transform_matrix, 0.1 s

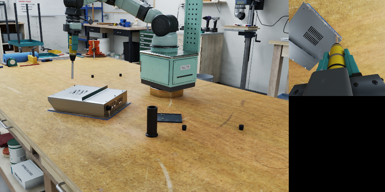R 456 -218 1034, 5 -6 -100, -7 -100 5, 36. Camera 1094 1133 1217, -61 -74 -29, -78 63 1
matrix: 0.996 -0.068 0.052 0.456 -0.065 -0.996 -0.058 -0.218 0.056 0.055 -0.997 1.034; gripper: 0.036

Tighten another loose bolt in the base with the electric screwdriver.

matrix: 0.998 -0.067 0.007 0.465 -0.067 -0.998 -0.008 -0.228 0.008 0.008 -1.000 1.021; gripper: 0.026
